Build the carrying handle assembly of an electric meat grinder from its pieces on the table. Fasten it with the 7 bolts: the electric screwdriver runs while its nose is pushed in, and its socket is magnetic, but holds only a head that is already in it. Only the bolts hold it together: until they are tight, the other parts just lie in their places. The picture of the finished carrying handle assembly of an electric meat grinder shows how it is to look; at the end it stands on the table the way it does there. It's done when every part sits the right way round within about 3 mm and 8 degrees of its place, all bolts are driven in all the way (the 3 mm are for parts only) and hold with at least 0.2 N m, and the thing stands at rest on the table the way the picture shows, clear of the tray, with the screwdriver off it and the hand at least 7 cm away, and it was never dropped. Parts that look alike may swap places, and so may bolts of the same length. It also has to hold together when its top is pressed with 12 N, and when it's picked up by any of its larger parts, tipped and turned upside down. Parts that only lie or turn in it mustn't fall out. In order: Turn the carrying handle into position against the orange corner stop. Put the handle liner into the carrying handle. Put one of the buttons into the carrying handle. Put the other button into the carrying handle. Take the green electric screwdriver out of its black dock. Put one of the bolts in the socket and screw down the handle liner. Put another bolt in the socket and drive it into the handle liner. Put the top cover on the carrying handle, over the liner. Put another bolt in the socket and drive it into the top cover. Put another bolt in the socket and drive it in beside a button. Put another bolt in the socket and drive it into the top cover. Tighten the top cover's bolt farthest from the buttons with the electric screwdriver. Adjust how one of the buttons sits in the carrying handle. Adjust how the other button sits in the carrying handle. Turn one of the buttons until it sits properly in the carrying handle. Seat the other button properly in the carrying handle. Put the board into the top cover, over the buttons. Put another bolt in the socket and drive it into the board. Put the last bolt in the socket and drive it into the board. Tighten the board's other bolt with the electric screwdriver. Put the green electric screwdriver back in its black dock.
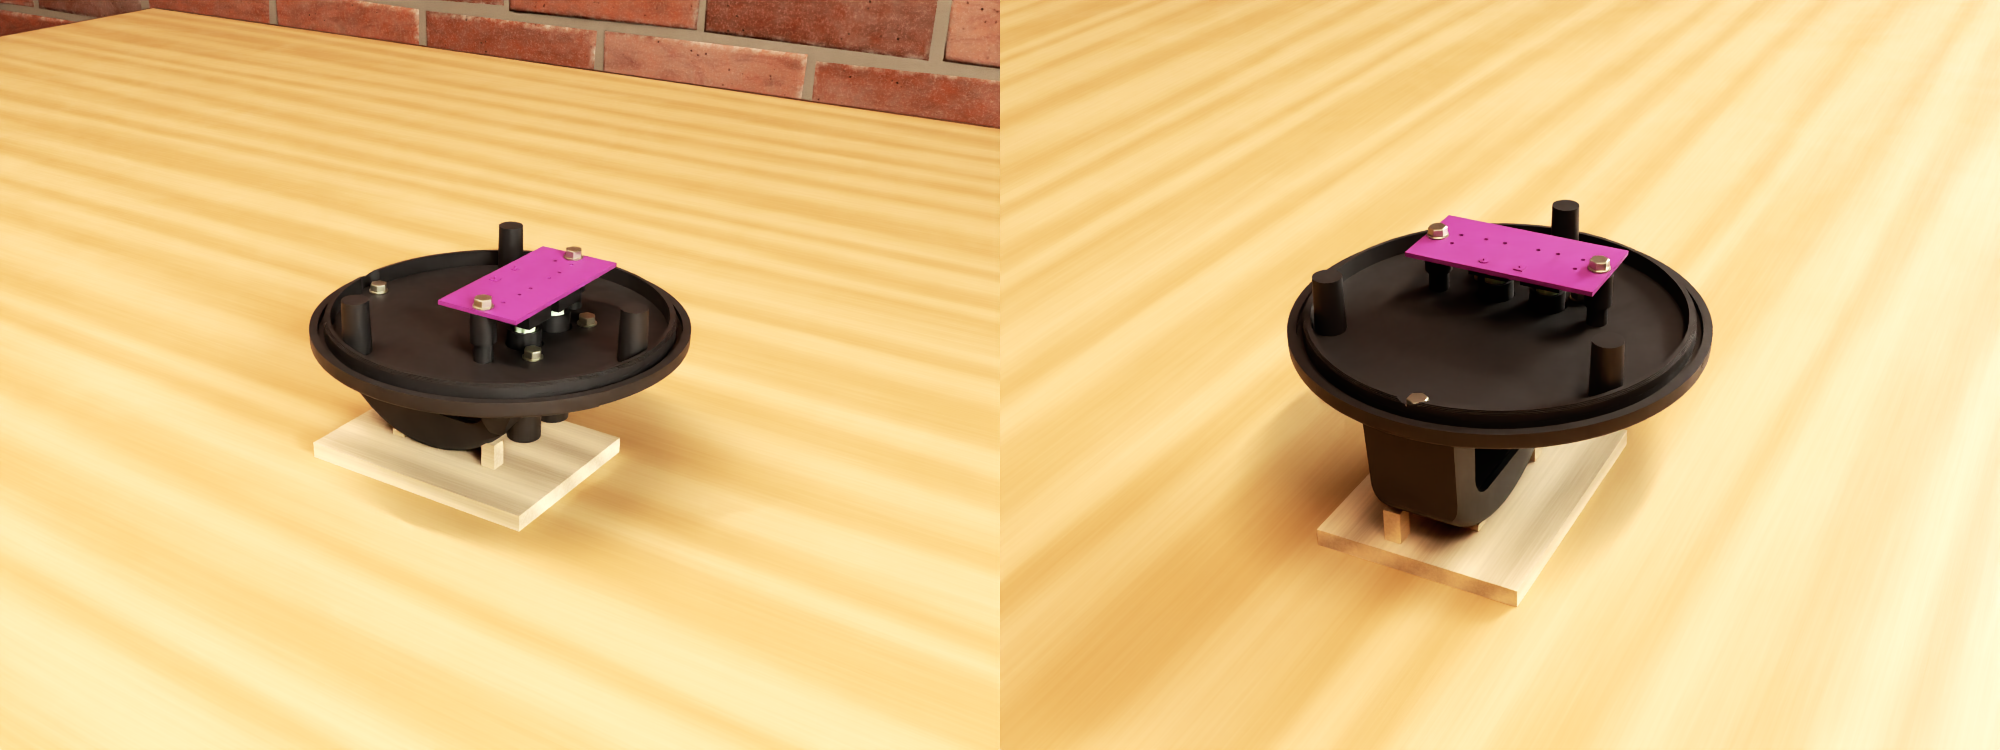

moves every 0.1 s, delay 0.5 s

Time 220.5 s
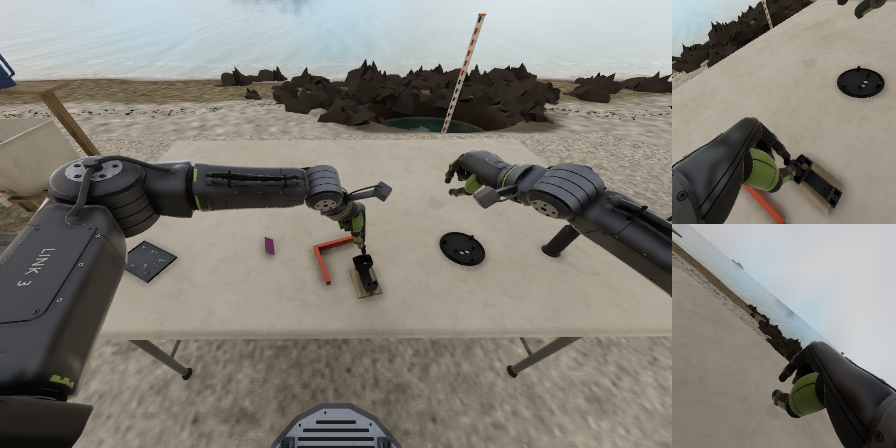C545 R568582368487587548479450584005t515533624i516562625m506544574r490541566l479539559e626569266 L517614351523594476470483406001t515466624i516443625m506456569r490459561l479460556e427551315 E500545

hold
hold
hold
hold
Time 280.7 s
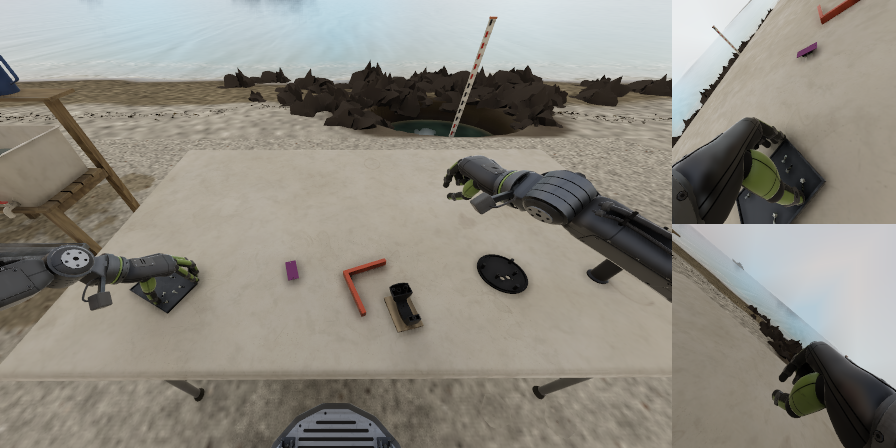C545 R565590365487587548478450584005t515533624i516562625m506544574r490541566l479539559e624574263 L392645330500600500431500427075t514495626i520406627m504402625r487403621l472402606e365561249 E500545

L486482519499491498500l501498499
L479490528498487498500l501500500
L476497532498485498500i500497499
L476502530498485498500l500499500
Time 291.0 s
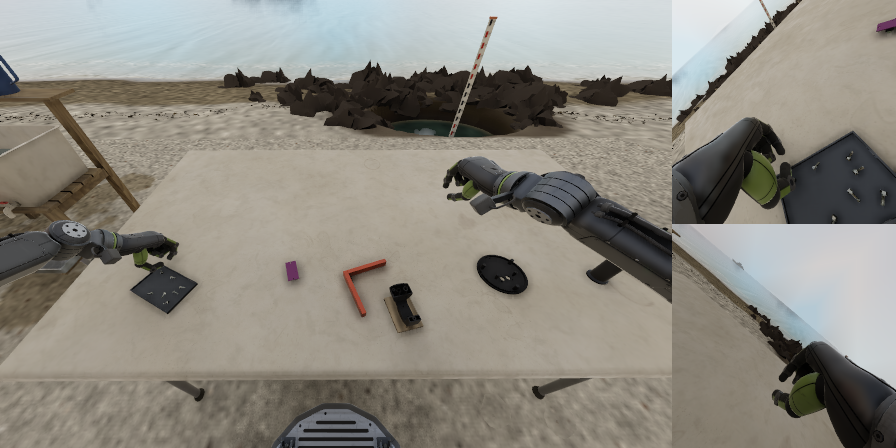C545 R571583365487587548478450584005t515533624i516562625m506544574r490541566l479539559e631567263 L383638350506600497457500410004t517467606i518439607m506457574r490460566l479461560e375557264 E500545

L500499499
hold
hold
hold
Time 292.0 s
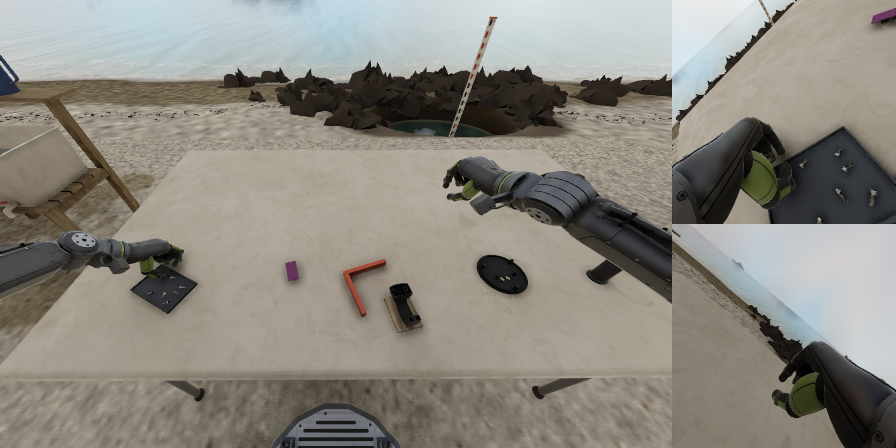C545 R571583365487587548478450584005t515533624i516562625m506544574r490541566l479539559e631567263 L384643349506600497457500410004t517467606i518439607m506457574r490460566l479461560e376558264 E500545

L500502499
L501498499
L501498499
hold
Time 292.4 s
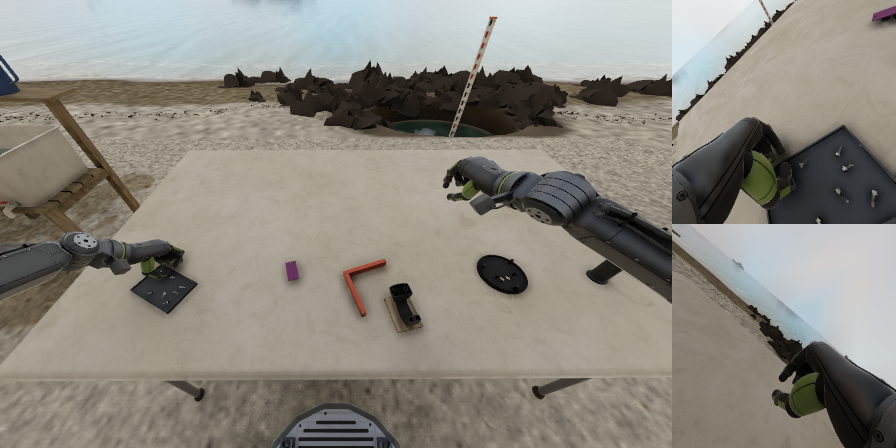C545 R571583365487587548478450584005t515533624i516562625m506544574r490541566l479539559e631567263 L384644349507600497457500410004t517467606i518439607m506457574r490460566l479461560e376559265 E500545

hold
hold
hold
hold
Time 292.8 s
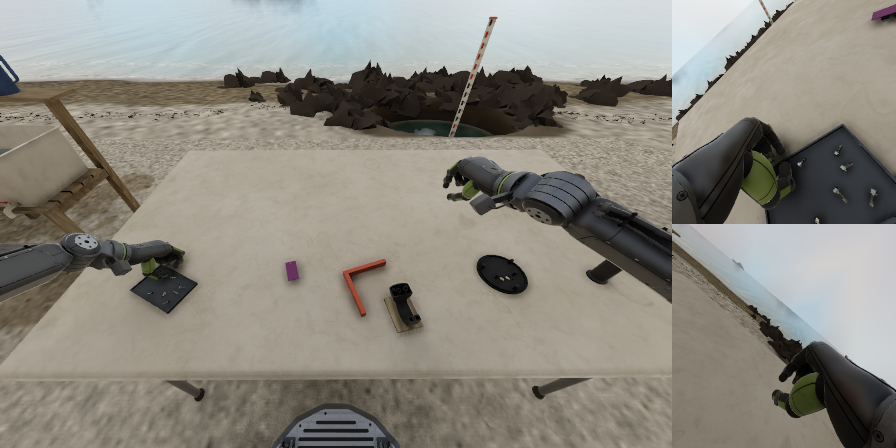C545 R565590365487587548478450584005t515533624i516562625m506544574r490541566l479539559e625574263 L378651347506600497457500410004t517467606i518439607m506457574r490460566l479461560e370566264 E500545

hold
L500498500
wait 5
Lt500498500i500502500
Lt500498499i500501500l500500499
Lt501494497i501505498m500500498r500500498l500500498
Lt501491496i501508496m500500497r500500497l500500497
Lt501491496i502509496m500500497
Lm500500497r500500497l501500497
Lt500495498i500502500m500500497r500500497
Lt500495498i500502500m500500497l501499498
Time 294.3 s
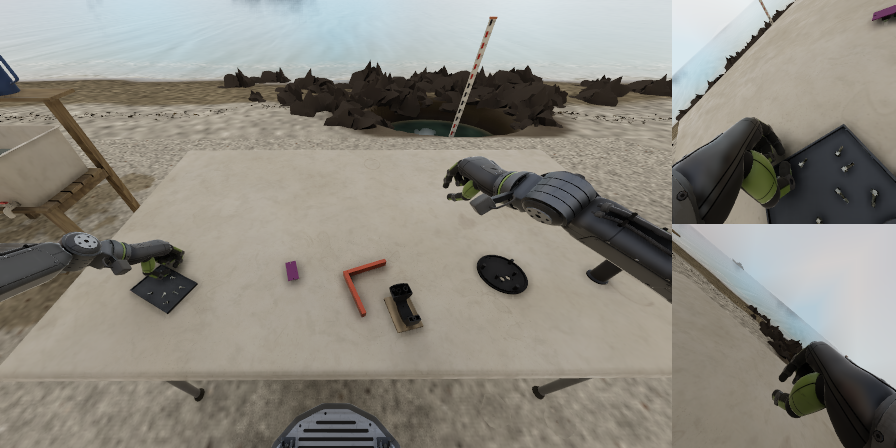C545 R571583365487587548478450584005t515533624i516562625m506544574r490541566l479539559e631567263 L384644349506600497457500410000t518464605i518441607m506457574r490460566l479460559e376559265 E500545

Lt500493497i500504499m500500497r500500497l500500498
Lm500500497l500500498
Lt501491496i501506498m500500497r499500497l500500498
Lm500500497l500499498
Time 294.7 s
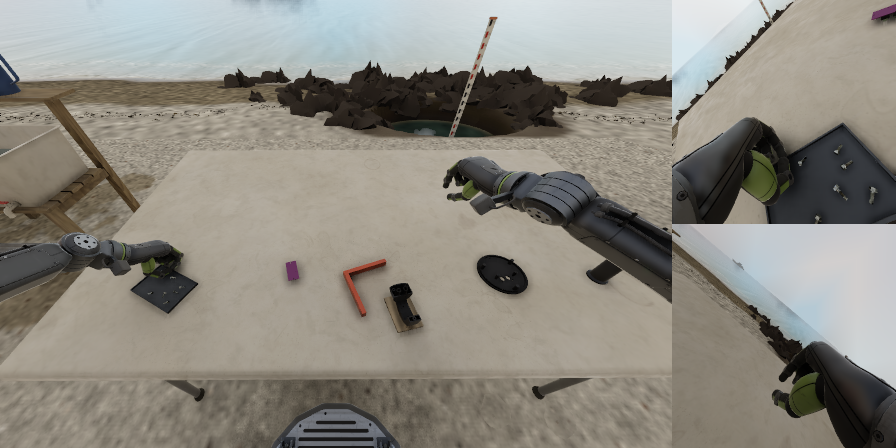C545 R565590365487587548478450584005t515533624i516562625m506544574r490541566l479539559e625574263 L378651347506600497457500410000t518460604i520448604m506457570r491460562l479460556e370566264 E500545

Lt501490495i501506497m500499498r500499498
Lm500499498l500499499
Lr500499499l500499499
Lm500499499r499499499
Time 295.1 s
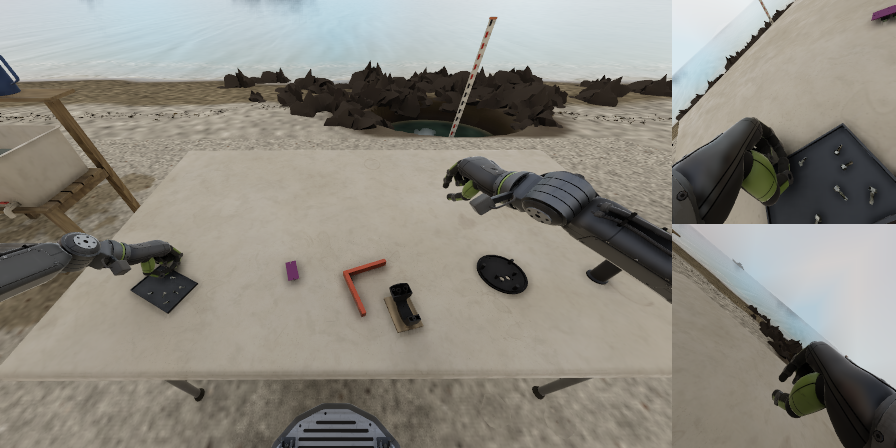C545 R565590365487587548478450584005t515533624i516562625m506544574r490541566l479539559e625574263 L378651347506600497457500410000t518460605i519448605m507457566r490460559l479460553e370566264 E500545

hold
Lr500498499
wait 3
L503499500
L504499500
L505499499
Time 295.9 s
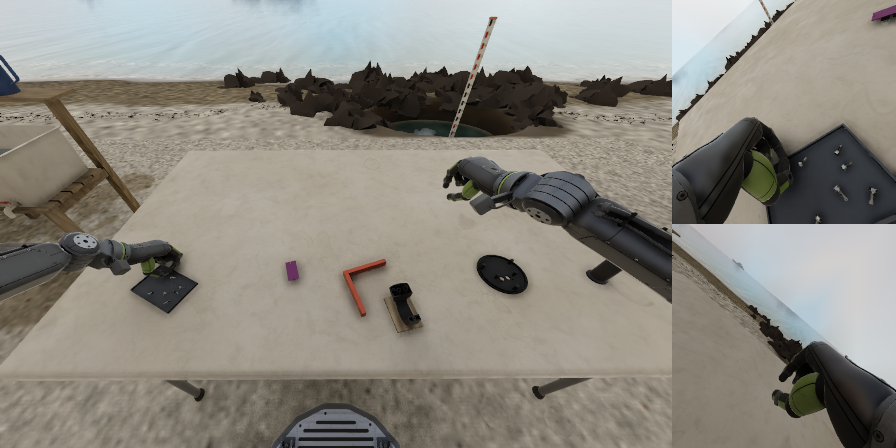C545 R565590365487587548478450584005t515533624i516562625m506544574r490541566l479539559e625574263 L378651347507600497457500410000t518460605i519449606m507455563r490457556l478458551e370566264 E500545

L507499499
L507499498i501506496
L507499499
L506499499
L507499499
L507499499
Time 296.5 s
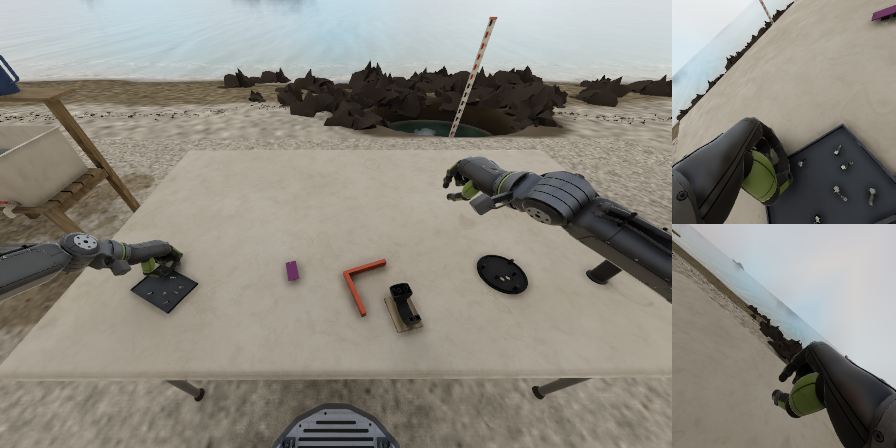C545 R565590365487587548478450584005t515533624i516562625m506544574r490541566l479539559e625574263 L378651347506600497457500410000t518459605i519449606m507455563r490457556l478458551e369566263 E500545

L506499499
L505499500
hold
hold
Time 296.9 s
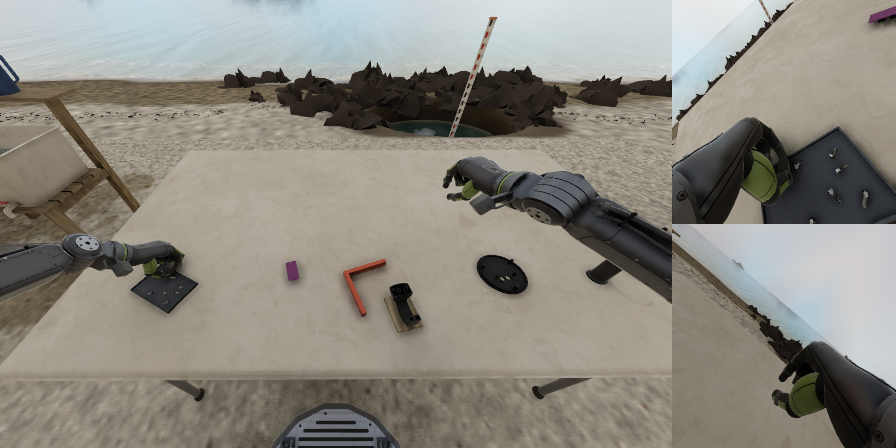C545 R565590365487587548478450584005t515533624i516562625m506544574r490541566l479539559e625574263 L380651346506600497457500410000t518459605i519449606m507455563r490457556l478458551e369566262 E500545

hold
hold
hold
hold
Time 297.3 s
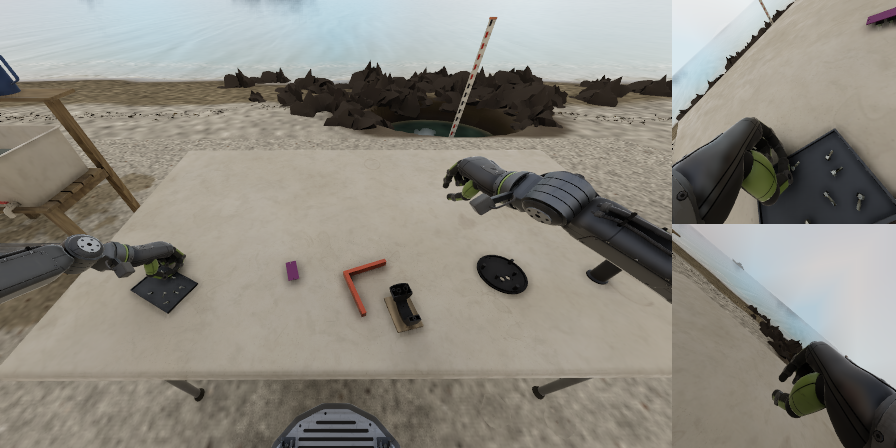C545 R565590365487587548478450584005t515533624i516562625m506544574r490541566l479539559e625574263 L381651346506600497457500410000t518459605i519449606m507455563r490457556l478458551e369565262 E500545

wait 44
L504499501
L505499502
L505499503
L505499504
L505499505t501489495
L505499505
L501499499
Li501506496
Li501507496
hold
hold
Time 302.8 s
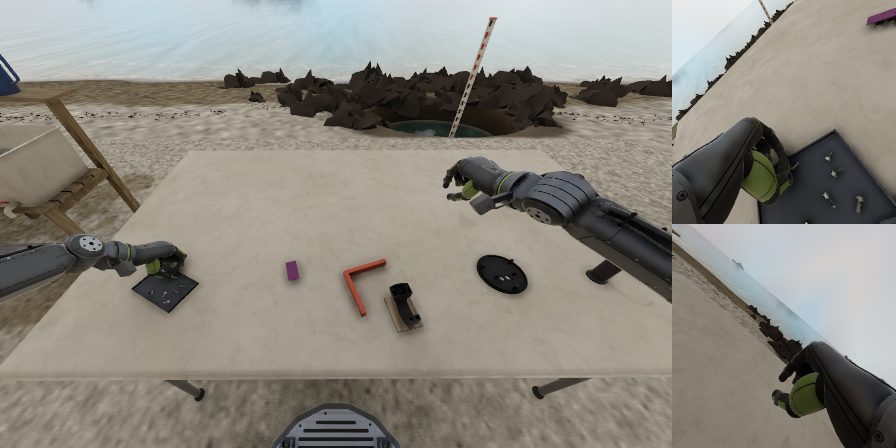C545 R565590365487587548478450584005t515533624i516562625m506544574r490541566l479539559e625574263 L381651347506600497457500410000t518460605i519449606m507455563r490457556l478458551e369566263 E500545

hold
hold
hold
hold
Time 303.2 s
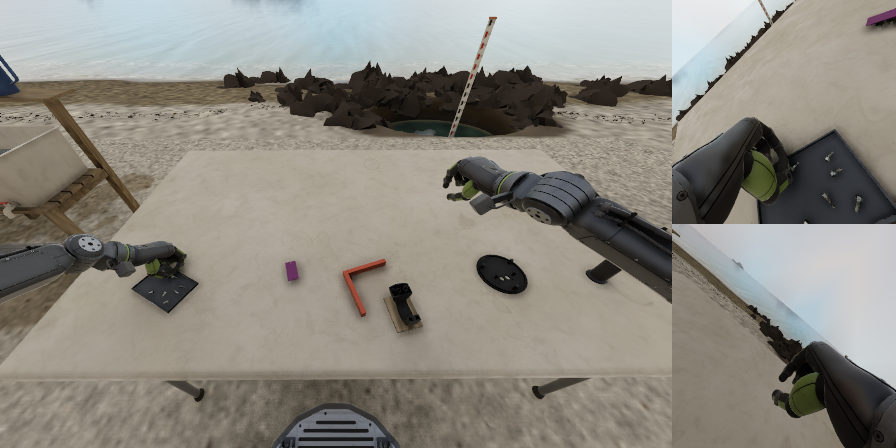C545 R565590365487587548478450584005t515533624i516562625m506544574r490541566l479539559e625574263 L381651346507600497457500410000t517458605i519448606m507455563r490457556l478458551e369565262 E500545

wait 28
L501500499
Lt501496497i501502498m500500502r500502502l501501502
Lt500504500i499496501m500501508r500502507l500501503
Lt500507501i499493501l500501505
L501499499i499493502m500500506r500501504l500501504
Li499494502m500499503r500500502
Li499498501m500500502r500500502l500500502
Lt500501500m500501503l500500502
Lm500500502r500500502
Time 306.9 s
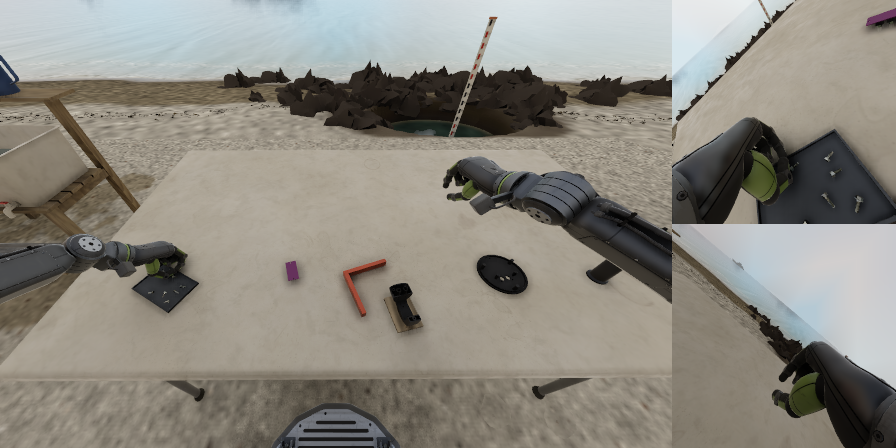C545 R565590365487587548478450584005t515533624i516562625m506544574r490541566l479539559e625574263 L381651346507600497457500410000t518461605i519445606m507456569r490459561l478459554e369566262 E500545

Lm500500502r500500502l501501502
hold
hold
hold
hold
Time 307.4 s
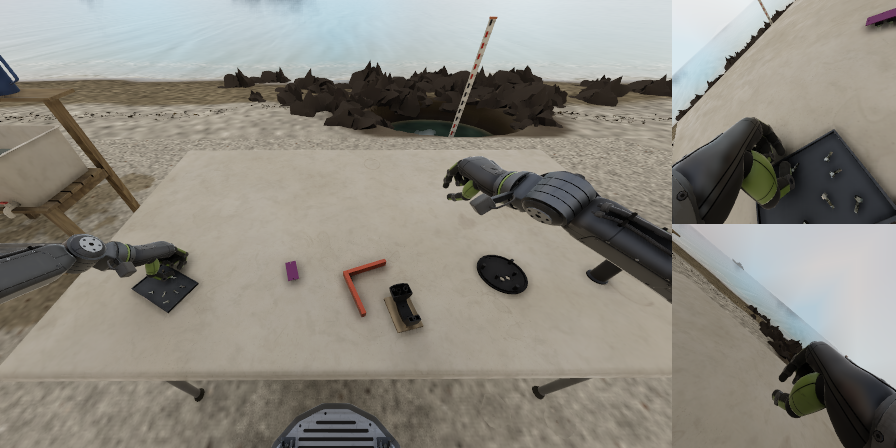C545 R571583365487587548478450584005t515533624i516562625m506544574r490541566l479539559e631567263 L388644347506600497457500410003t517466606i518440608m507456574r490459565l478460559e375558263 E500545

hold
L500498499
L501497499
L501494499
L501491499
L500486499
L499480499
L495475497501498501500
L488474492501495502500
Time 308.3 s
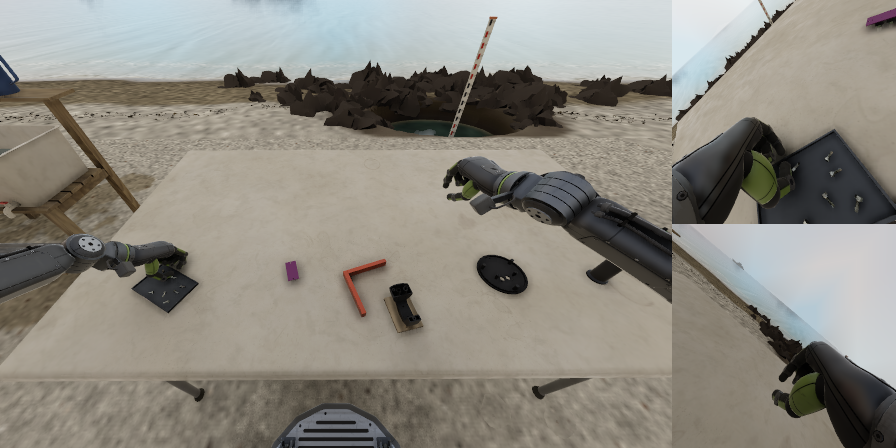C545 R571583365487587548478450584005t515533624i516562625m506544574r490541566l479539559e631567263 L388643347507600497457500410003t517466606i518440608m507456575r490459566l479461560e375558263 E500545

L481476487501492502500
L476479484501490503500
L477484486501490503500
L483489490501493503500
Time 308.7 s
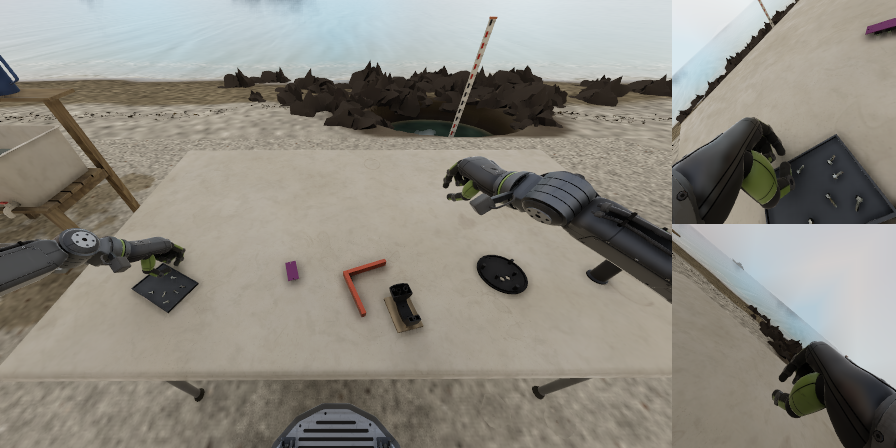C545 R571583365487587548478450584005t515533624i516562625m506544574r490541566l479539559e631567263 L387637347506600497457500410003t517466606i518440608m507456575r490459566l479461560e373555260 E500545

L491494494501496502500
L497497497
hold
hold
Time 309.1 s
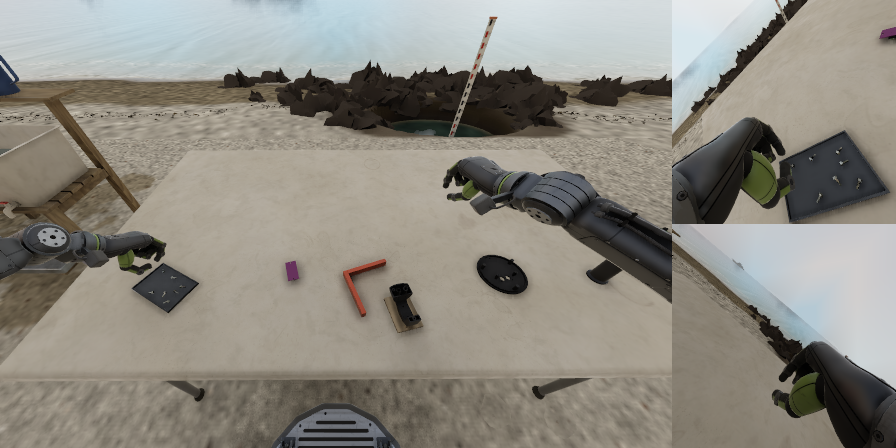C545 R571583365487587548478450584005t515533624i516562625m506544574r490541566l479539559e631567263 L378627342502600499469500405003t517466606i518440608m507456575r490459566l479461560e371552249 E500545

hold
hold
hold
hold
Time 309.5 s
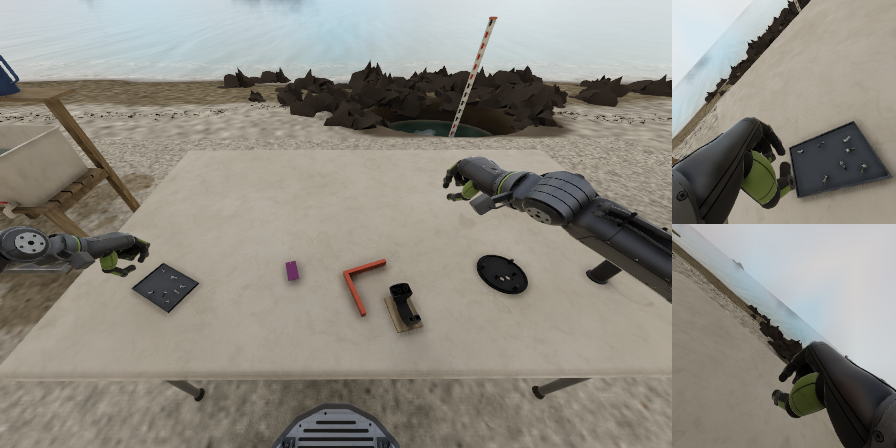C545 R565590365487587548478450584005t515533624i516562625m506544574r490541566l479539559e625574263 L368633339500600500474500403003t517466606i518440608m507456575r490459566l479461560e364559245 E500545

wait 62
B500496500
B500488500
B500478500
B500470500
B501462500
B501454500
B500448500
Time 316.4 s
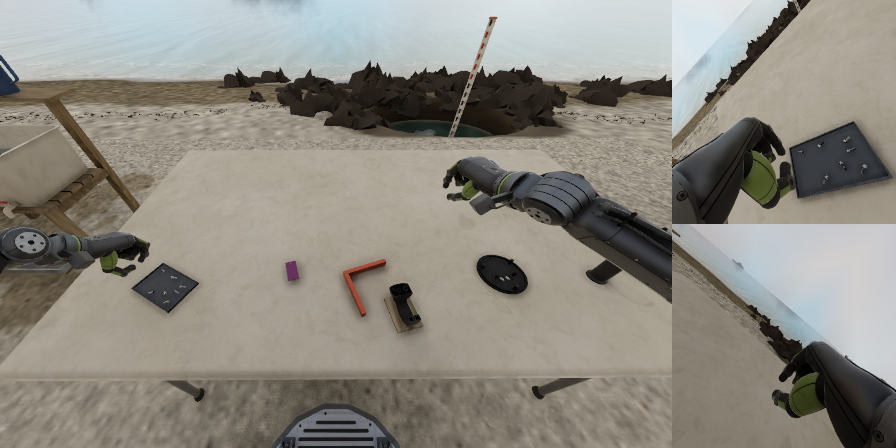C545 R565590365488587548478450584005t515533624i516562625m506544574r490541566l479539559e627574263 L369633339501600500474500403003t517466606i518440608m507456575r490459566l479461560e366559245 E500545

B500443500
B501439500
B501435500
B501432500
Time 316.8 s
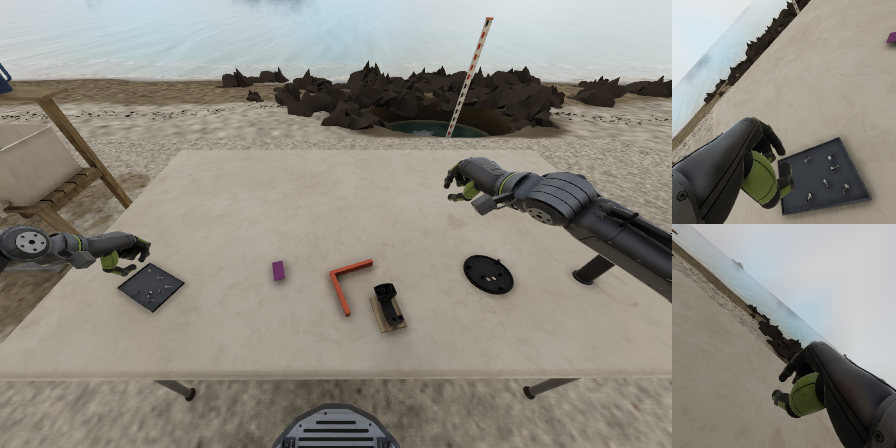C545 R568584365487587548478450584005t515533624i516562625m506544574r490541566l479539559e630567263 L371626339500600500474501403003t517466606i518440608m507456575r490459566l479461560e370553246 E500545

B500431500
B500431500
B501432500
L499499499 B501435500
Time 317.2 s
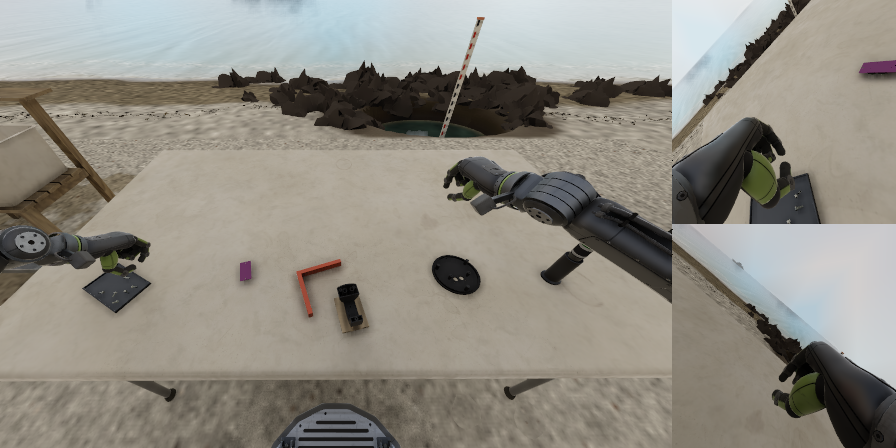C545 R571582364489587548480450584005t515533624i516562625m506544574r490541566l479539559e632566261 L374625343500600500472500404003t517466606i518440608m507456575r490459566l479461560e371551250 E500545

B501439500
B500443500
B500449500
B500456500
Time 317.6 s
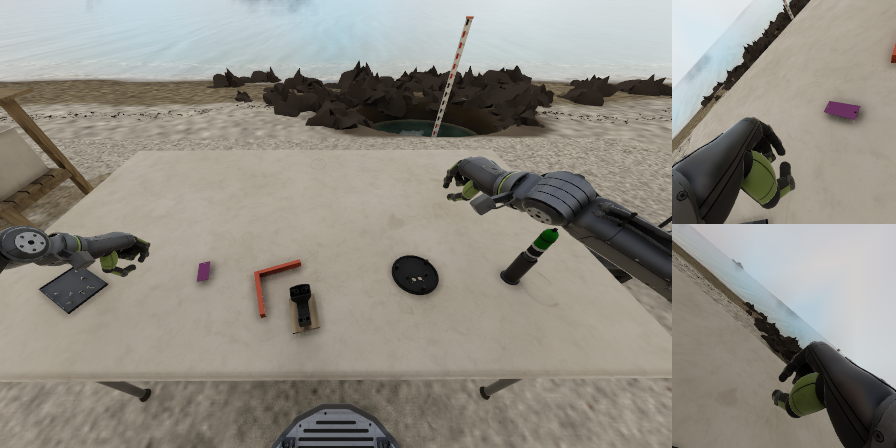C547 R574589362488587548479450584005t515533624i516562625m506544574r490541566l479539559e636573260 L377632338500600500473500404003t517466606i518440608m507456575r490459566l479461560e376558245 E500545

B501463500
B501470500
B500479500
B500488500
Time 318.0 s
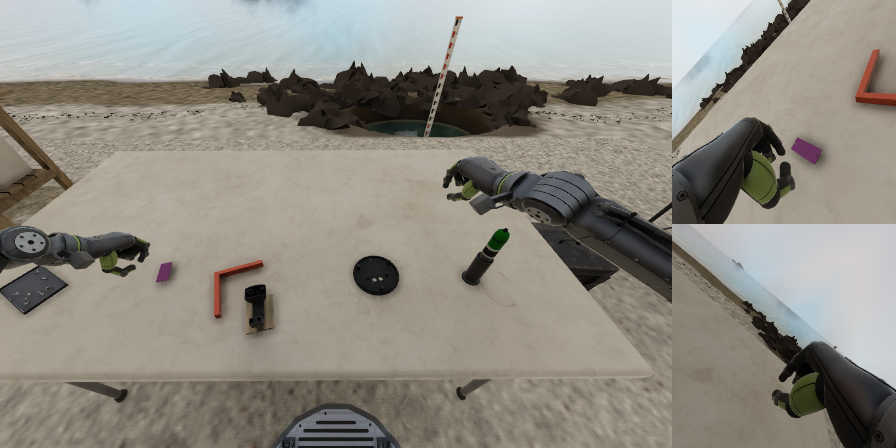C545 R571585364487587548478450584005t515533624i516562625m506544574r490541566l479539559e633568262 L375627338500600500474500403003t517466606i518440608m507456575r490459566l479461560e373554244 E500545

hold
hold
hold
hold
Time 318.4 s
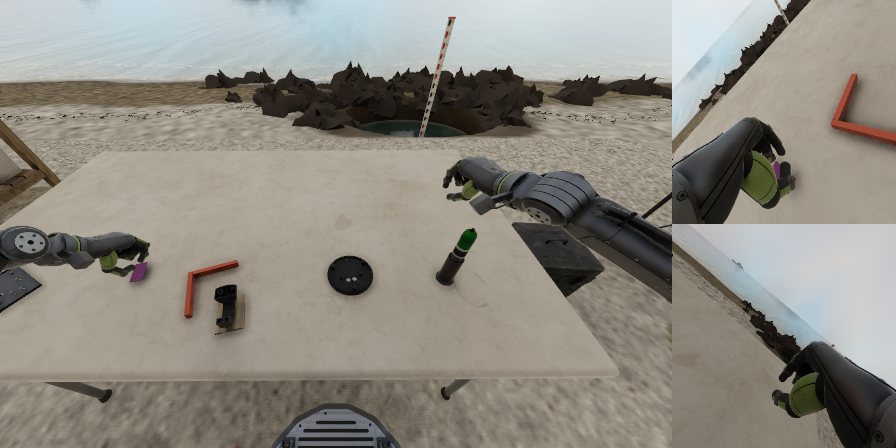C545 R570586364487587548479450584005t515533624i516562625m506544574r490541566l479539559e629570262 L373628339500600500474500404003t517466606i518440608m507456575r490459566l479461560e369555246 E500545

hold
hold
hold
hold
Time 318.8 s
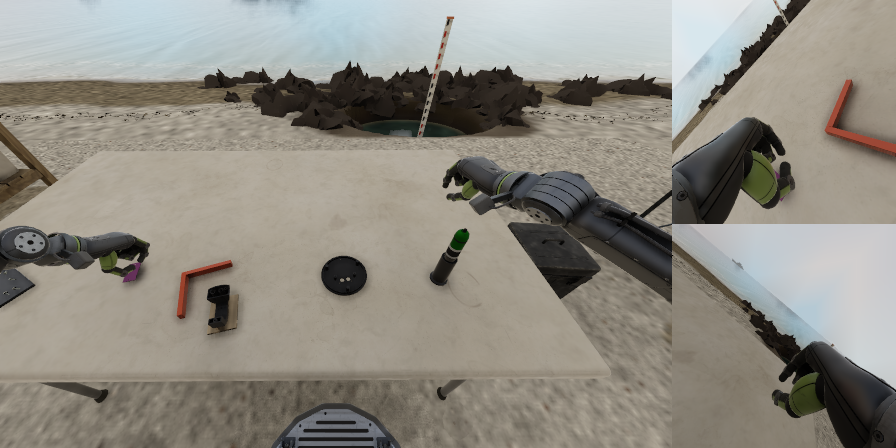C546 R568586364487587548478450584005t515533624i516562625m506544574r490541566l479539559e628570262 L372629339500600500474500404003t517466606i518440608m507456575r490459566l479461560e367555246 E500545

hold
hold
hold
hold
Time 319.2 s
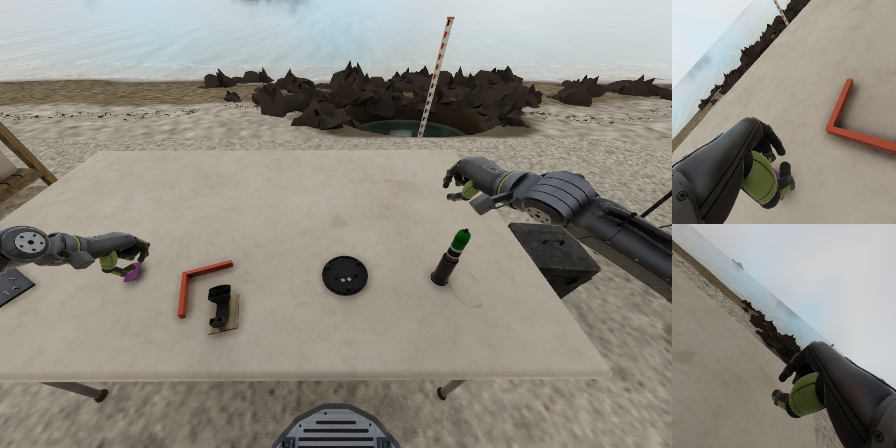C545 R570586364488587548479450584005t515533624i516562625m506544574r490541566l479539559e628569261 L373628340500600500473500404003t517466606i518440608m507456575r490459566l479461560e368555247 E500545

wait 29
Rt501500500i500501501m500500501
Rt514504500i499519502m500498509r500499503
Rt537521492i503546496m498516538r499502525l500498508
Rt548537478i512568480m496563550r495535552l494514536
Rt538547465i514561470m496604520r489588539l480554542
Rt516538469i512538472m502596484r488602501l473579517
Rt504521481i509515484m503553471r492571475l475568486
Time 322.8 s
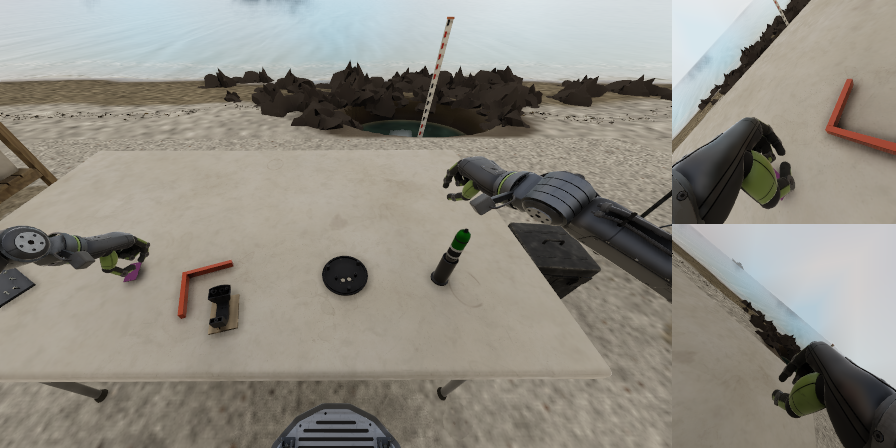C545 R570586364488587548479450584006t516533624i515563626m506544575r490540566l479539559e628569261 L373628340500600500473500404003t517466606i518440608m507456575r490459566l479461560e368555247 E500545

Rt499508493i506506493m503517483r497525481l490535478
Rt499502499r499508491l498512488
hold
Rl500502498
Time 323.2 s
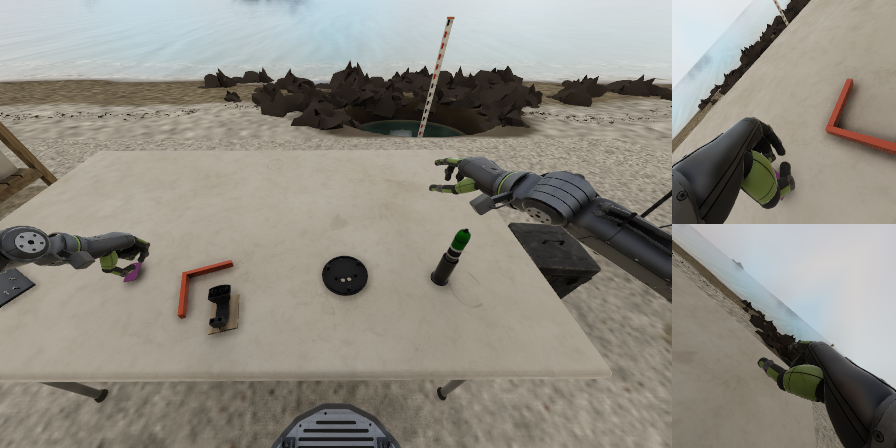C545 R570586364488587548479450584042t570574598i527636605m502625623r482599622l467570605e628569261 L373628340500600500473500404003t517466606i518440608m507456575r490459566l479461560e368555247 E500545

R501500498500500501500
R503501497498498504500
R505503495496496510500
R508506492493494517500
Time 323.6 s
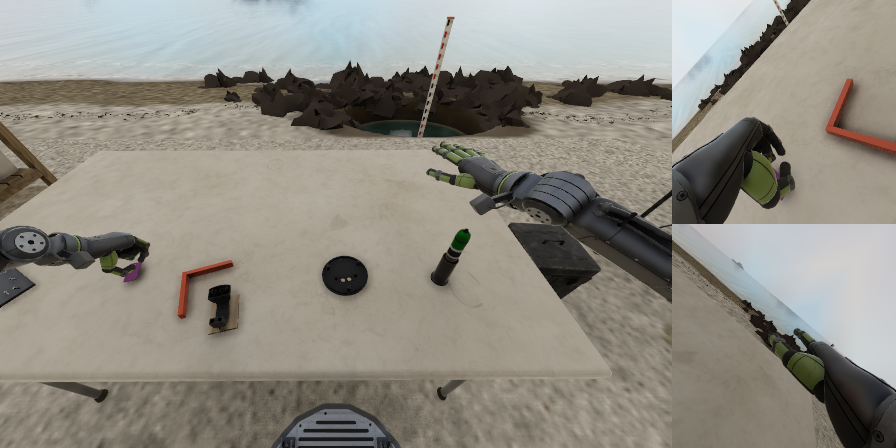C545 R570586364488587548479450584049t569587587i534646593m506657598r477647595l451623583e628569261 L373628340500600500473500404003t517466606i518440608m507456575r490459566l479461560e368555247 E500545

R509509490491492521500
R511508491492493522500
R510508492492494521500e502505489
R509510491492493521500e499518492
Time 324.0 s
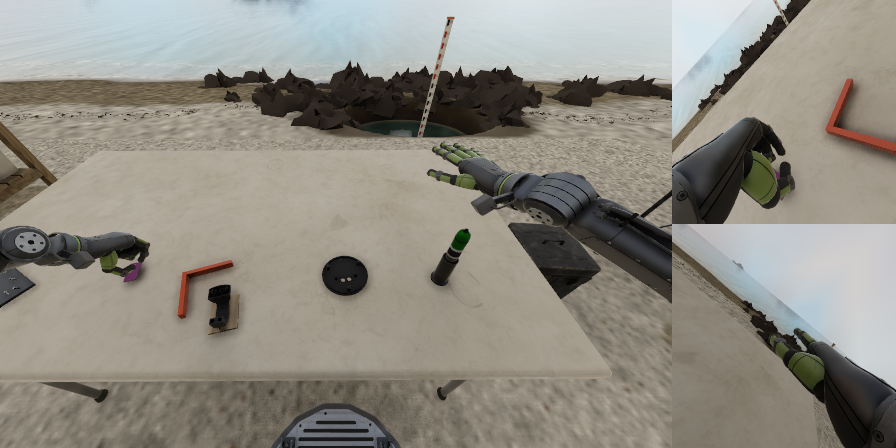C545 R570586363483587546479451585049t569588587i534646593m506657598r477648593l450624581e629568259 L373628340500600500473500404003t517466606i518440608m507456575r490459566l479461560e368555247 E500545

R509511490491492524500e495529494
R510511490491491526500
R511512490491490527500
R510514490491490528500
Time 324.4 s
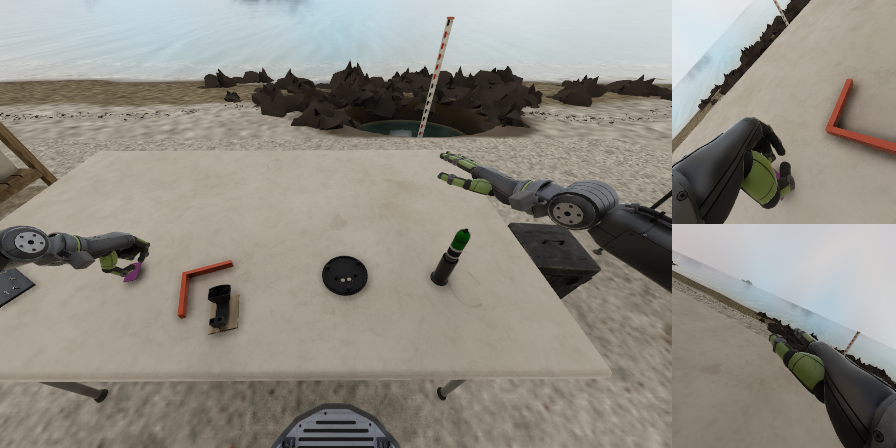C545 R573590359454582533485456588049t569588587i534646593m506657598r477648593l450624581e631567254 L373628340500600500473500404003t517466606i518440608m507456575r490459566l479461560e368555247 E500545

R508514490491490528500e480540507
R508515489491490528500e473545510
R508516488490490528500e468544512
R507516488490490528500e466539514
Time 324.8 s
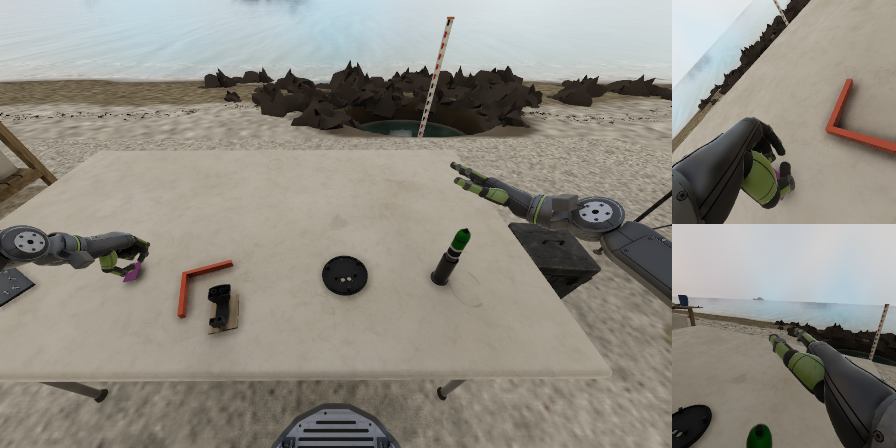C545 R576594355424563516488462592049t569588587i534646593m506657598r477648593l450624581e628580252 L373628340500600500473500404003t517466606i518440608m507456575r490459566l479461560e368555247 E500545

R506516488491490527500e467532516
R505513490493491523500e471523515
R503508493495494516500
R501504496497496509500
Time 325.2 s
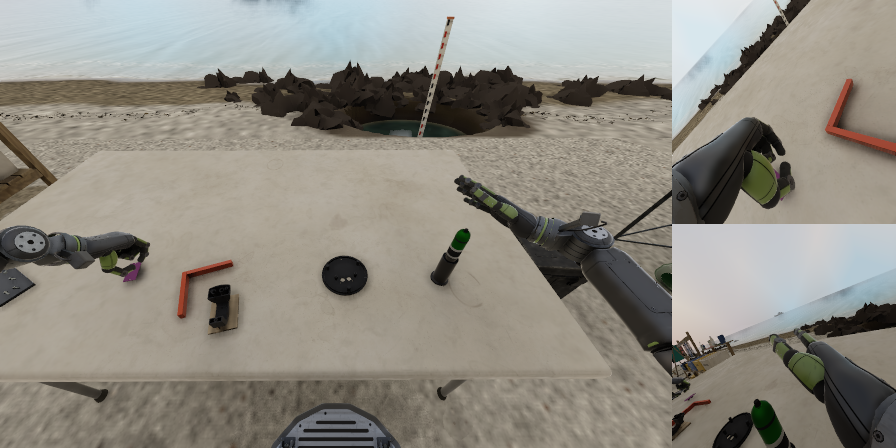C545 R579599350404527498489470595049t569588587i534646593m506657598r477648593l450624581e617598255 L373628340500600500473500404003t517466606i518440608m507456575r490459566l479461560e367555247 E500545

hold
hold
hold
hold
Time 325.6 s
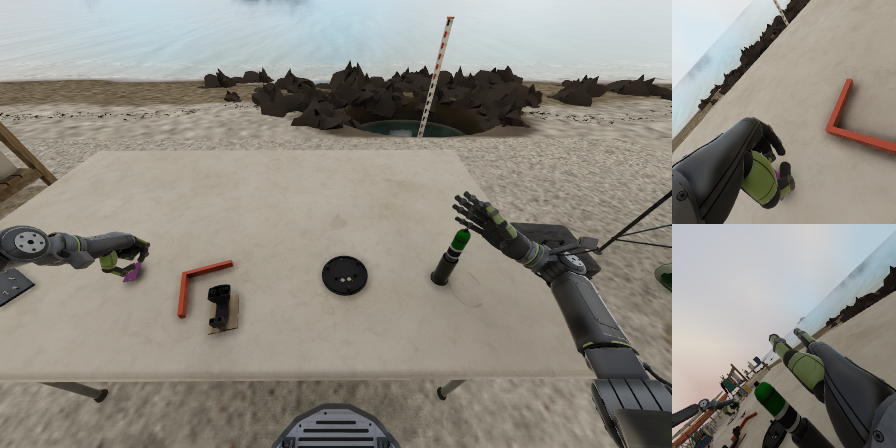C545 R581605345402490484487476596049t569588587i534646593m506657598r477648593l450624581e606608261 L373628340500600500473500404003t517466606i518440608m507456575r490459566l479461560e368555247 E500545

hold
hold
hold
hold
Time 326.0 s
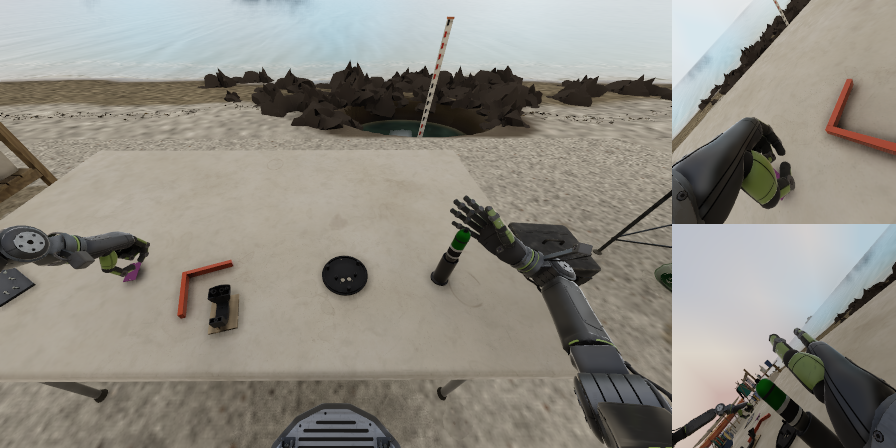C545 R582605344403485482486477596049t569588587i534646593m506657598r477648593l450624581e605608262 L373628340500600500473500404003t517466606i518440608m507456575r490459566l479461560e368555247 E500545

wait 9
R499499498
R494499494
R488499490
R483498486
R481498484
R481499484
R483500486
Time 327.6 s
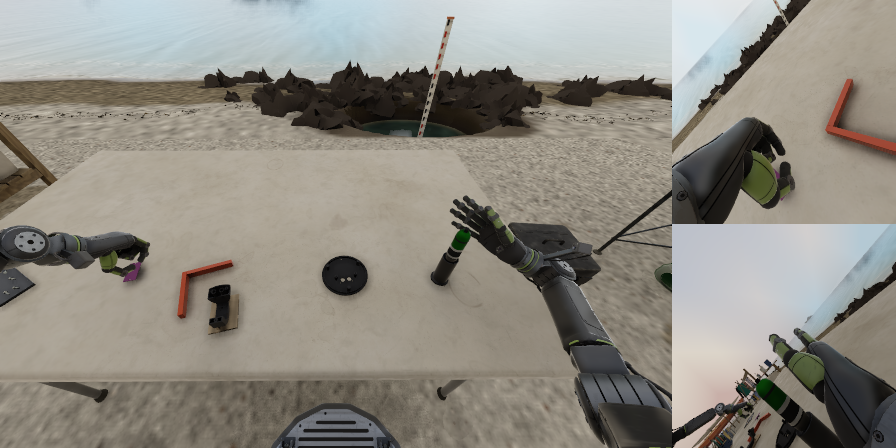C545 R580605344403485482486477596049t569588587i534646593m506657598r477648593l450624581e605609260 L373628340500600500473500404003t517466606i518440608m507456575r490459566l479461560e368555247 E500545

R486499489
R488499491
R490499492
R493499494
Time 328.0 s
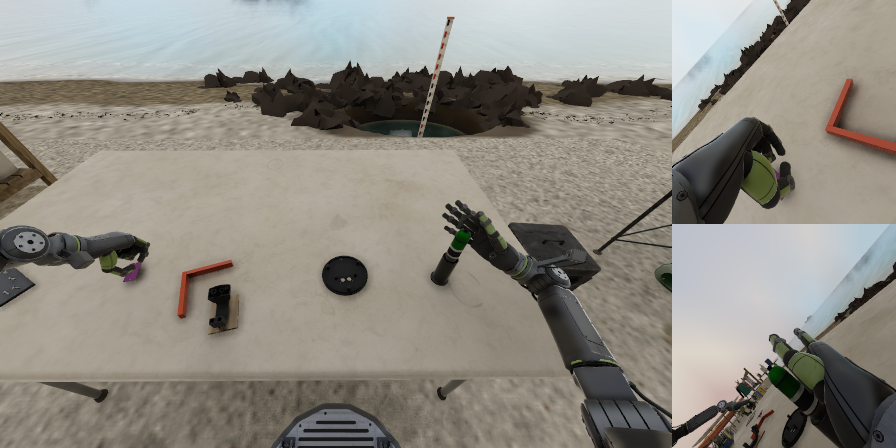C545 R572605338403485482486477596049t569588587i534646593m506657598r477648593l450624581e605613251 L373628340500600500473500404003t517466606i518440608m507456575r490459566l479461560e368555247 E500545

R496499496
R498499498
R499499499
hold
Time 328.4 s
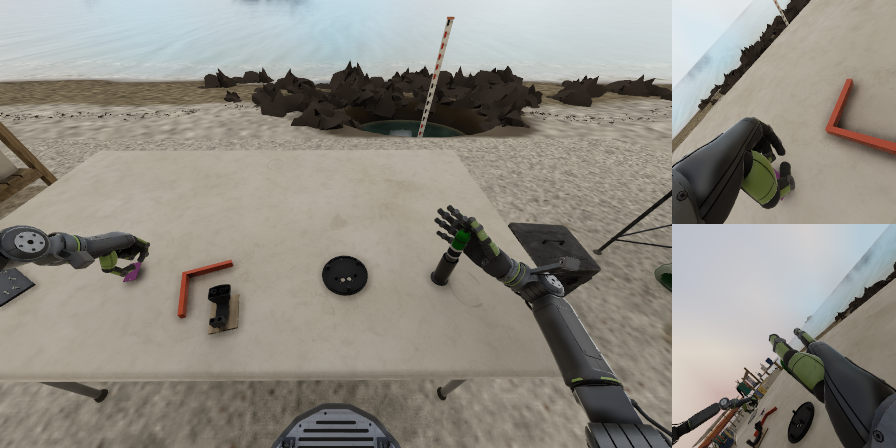C545 R567605334403485482486477596049t569588587i534646593m506657598r477648593l450624581e604615246 L373628340500600500473500404003t517466606i518440608m507456575r490459566l479461560e368555247 E500545

hold
hold
hold
Ri499498503
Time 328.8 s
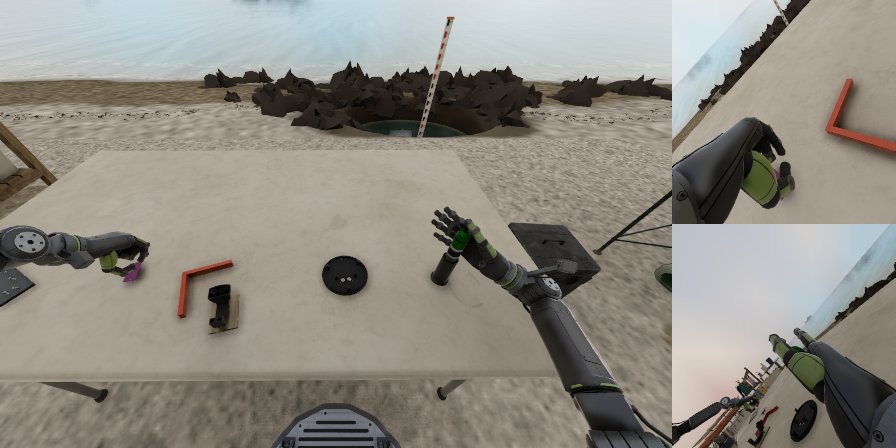C545 R565605333403485482486477596049t569588587i534646593m506657598r477648593l450624581e604615245 L373628340500600500473500404003t517466606i518440608m507456575r490459566l479461560e368555247 E500545

Rt499502498i496484514m500492509r501497504l500499501
Rt498505496i492459520m499467521r504481516l503493507
Rt496506496i491449511m499442517r507456520l510474517
Rt496506495i493454497m499439501r508444510l515456512
Rr506453496l513456501
Rm500486494r503474493l507475495
Ri500497498m500496498l503491496
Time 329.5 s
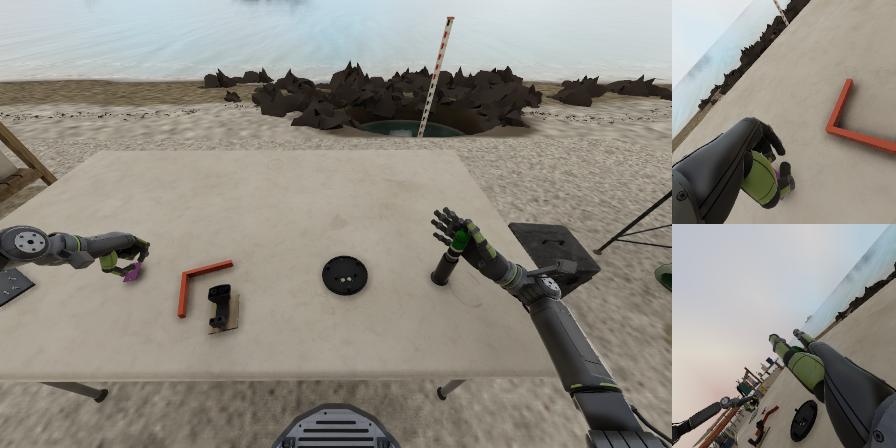C545 R565605333403485482486477596040t568589586i532636604m506652604r477646596l451623583e604615245 L373628340500600500473500404003t517466606i518440608m507456575r490459566l479461560e368555247 E500545

Rr500497499l501496497
Ri500493496m500492496r500492496l501491495
Ri499487493m500486492r501486492l501488492
Ri499487493m500486492r501487492l501490493
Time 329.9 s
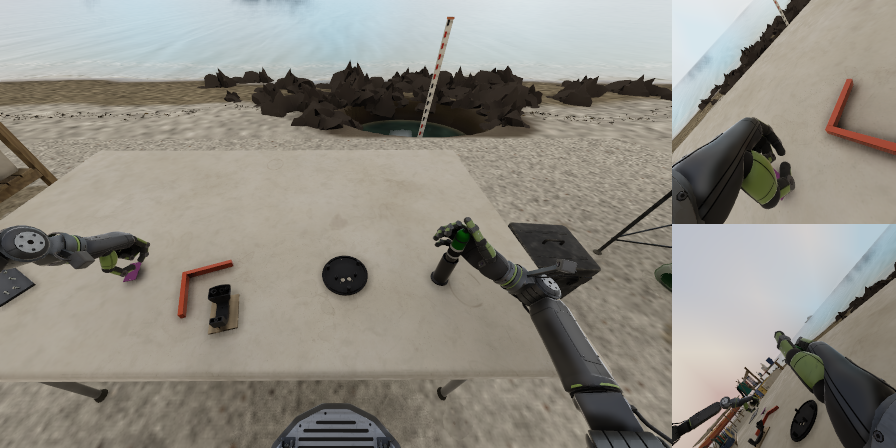C545 R565605333403485482486477596000t564595581i523582606m504586612r486584608l467575595e604615245 L373628340500600500473500404003t517466606i518440608m507456575r490459566l479461560e368555247 E500545

Ri500488492m500487491r501489491l500501501
Ri500490491m500489490r500490490
Ri500494493m500491489r500491490
Ri500502502m500492489r500493489
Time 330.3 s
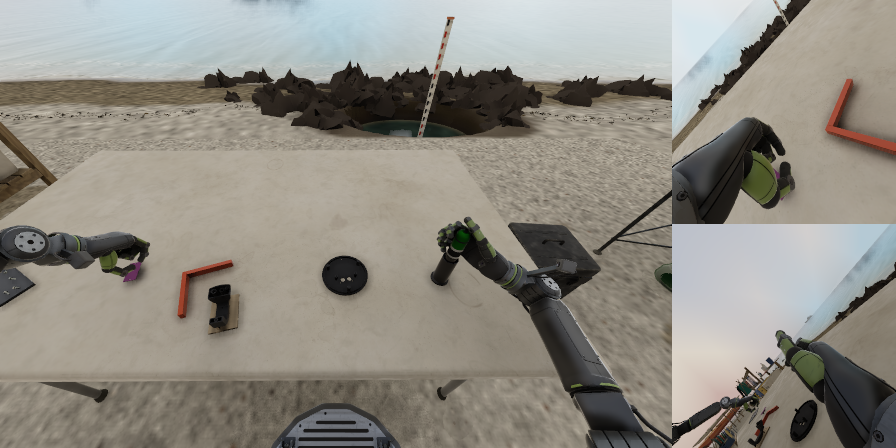C545 R565605333403485482486477596000t564596580i523577603m505580609r487574604l469565589e604615245 L373628340500600500473500404003t517466606i518440608m507456575r490459566l479461560e368555247 E500545

Rm501493489r500494489
Ri500499499m501498497r500499499l500497498
Ri500498498r500499499
Rm500499498r500499498
